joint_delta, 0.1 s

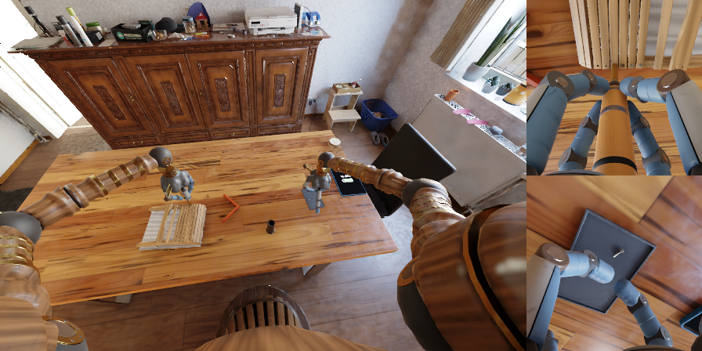R joints 56 62 -109 72 67 -65 128, 680 -409 34, -1 0 -100, -20 -98 0, 8, tips 0 -14 163, 146 0 157, 0 14 163, -144 0 160. L joints 56 70 -105 94 68 -77 -8, 673 317 177, 1 0 -100, -63 77 -1, 24, tips 0 23 178, 22 0 177, 0 -21 178, -22 0 177. Torso joints 514. Base. Camera 112 -11 992, 61 -9 -79, -14 -99 0

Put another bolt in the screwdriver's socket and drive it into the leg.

R500500500500500500500501t500500500i501500500m500500500r498500498 L500499499498500500500485t500489495i483500491m500518490r517500491
